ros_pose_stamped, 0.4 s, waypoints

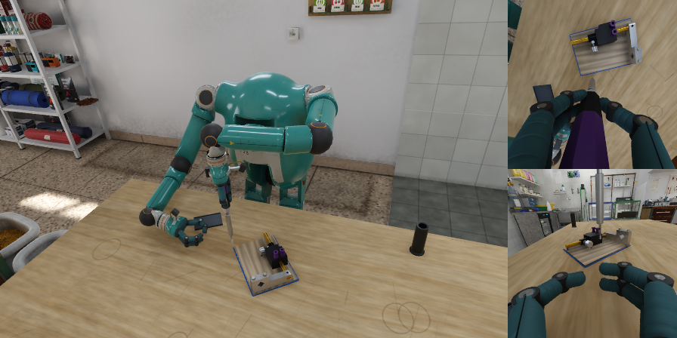R 464 -86 62, -6 98 -18, 100 6 1, 17, tips 0 -17 130, 12 17 131, -12 16 131. L 477 34 253, -1 3 -100, 91 42 0, 16, tips 0 16 145, 12 -15 146, -12 -19 146. Base. Camera 1220 502 906, -77 -37 -53, -38 92 -9
right_pose: {position: {x: 0.4638, y: -0.0859, z: 0.0621}, orientation: {x: -0.523, y: -0.562, z: -0.443, w: 0.463}}
right_gripper: {position: 0.0168}
right_thumb: {thumb_x: 0.0000, thumb_y: -0.0175, thumb_z: 0.1297}
right_index: {index_x: 0.0115, index_y: 0.0166, index_z: 0.1309}
right_middle: {middle_x: -0.0115, middle_y: 0.0163, middle_z: 0.1310}
left_pose: {position: {x: 0.4771, y: 0.0343, z: 0.2535}, orientation: {x: -0.539, y: -0.842, z: -0.008, w: 0.011}}
left_gripper: {position: 0.0164}
left_thumb: {thumb_x: 0.0000, thumb_y: 0.0164, thumb_z: 0.1446}
left_index: {index_x: 0.0115, index_y: -0.0154, index_z: 0.1463}
left_middle: {middle_x: -0.0115, middle_y: -0.0189, middle_z: 0.1458}
base: {forward: 0.0000, left: 0.0000, turn_left: 0.000}

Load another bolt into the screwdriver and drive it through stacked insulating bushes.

right_pose: {position: {x: 0.4529, y: -0.1207, z: 0.0555}, orientation: {x: -0.445, y: -0.734, z: -0.273, w: 0.435}}
right_gripper: {position: 0.0171}
right_thumb: {thumb_x: 0.0000, thumb_y: -0.0174, thumb_z: 0.1297}
right_index: {index_x: 0.0115, index_y: 0.0167, index_z: 0.1309}
right_middle: {middle_x: -0.0115, middle_y: 0.0158, middle_z: 0.1309}
left_pose: {position: {x: 0.4747, y: 0.1160, z: 0.2664}, orientation: {x: -0.522, y: -0.853, z: -0.001, w: 0.012}}
left_gripper: {position: 0.0012}
left_thumb: {thumb_x: 0.0000, thumb_y: -0.0127, thumb_z: 0.1295}
left_index: {index_x: 0.0115, index_y: 0.0089, index_z: 0.1347}
left_middle: {middle_x: -0.0115, middle_y: 0.0054, middle_z: 0.1356}
